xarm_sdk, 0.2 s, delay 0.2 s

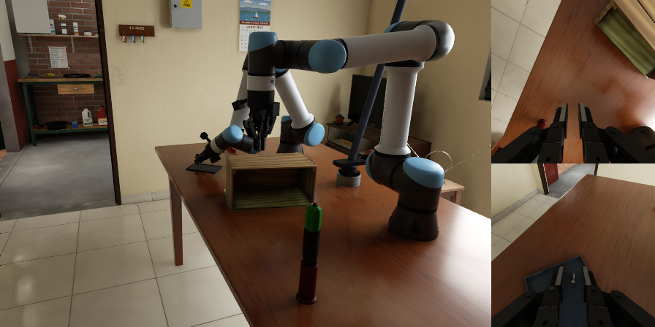R 556 -409 40, 35 -72 -60, -90 -44 0, 22. L 558 280 301, -1 0 -100, -87 -49 1, 14. Camera 963 1176 561, -36 -88 -31, -93 37 2
right.set_servo_cartesian([556.4, -409.5, 39.6, 179.6, -52.9, -63.5])
right.set_gripper_position(220)
left.set_servo_cartesian([558.0, 279.7, 300.9, 179.6, 0.2, -60.7])
left.set_gripper_position(141)

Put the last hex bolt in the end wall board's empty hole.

right.set_servo_cartesian([556.4, -409.6, 37.4, 179.6, -52.9, -64.0])
right.set_gripper_position(150)
left.set_servo_cartesian([558.0, 279.4, 300.9, 179.6, 0.2, -60.7])
